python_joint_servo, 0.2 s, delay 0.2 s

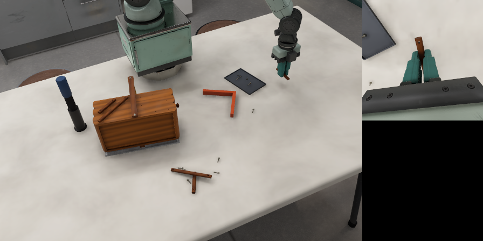R joints -54 61 -5 84 7 35 47, 348 404 57, 1 1 -100, 1 100 1, 11. Camera 1240 -337 920, -67 22 -70, 39 92 -8
arm.servo_j([-0.949, 1.068, -0.080, 1.464, 0.117, 0.606, 0.817])
arm.gripper.move(0.011)

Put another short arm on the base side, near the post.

arm.servo_j([-0.879, 0.900, -0.148, 1.757, 0.242, 0.496, 0.984])
arm.gripper.move(0.000)
